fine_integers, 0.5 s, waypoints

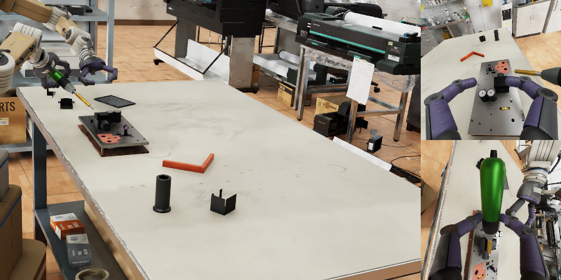R 345 9 945, 27 75 -60, 63 33 70, 27, tips 0 -22 145, 0 21 146. L 478 47 936, 46 -82 -33, -89 -43 -15, 47, tips 0 32 130, 0 -31 131. Base. Camera 766 -1979 1457, 5 94 -33, 100 -2 8
34479,937,94464,-11297,-25053,-13733,2678,0,-2197,14541,0,2141,14597,47823,4679,93626,18185,-12760,14112,4723,0,3250,13006,0,-3133,13052,0,0,0

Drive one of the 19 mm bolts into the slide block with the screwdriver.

40260,-1053,97744,-17555,-18270,-15491,1204,0,647,13170,0,-1714,12651,48148,2997,94593,17461,-10104,14552,4687,0,3164,13004,0,-3109,13045,0,1,0
